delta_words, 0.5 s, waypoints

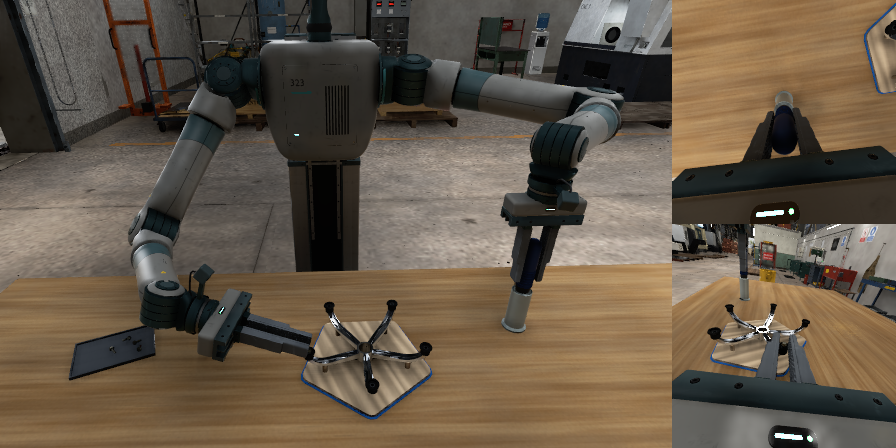R -66 508 520, 96 23 -15, -15 0 -99, 15. L 369 453 647, 0 100 0, -100 0 -2, 31. Camera 586, -1 46 89, 100 1 0

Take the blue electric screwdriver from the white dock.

R down 7 tipleft 1 L up 77 near 1 tipaway 0 close 16
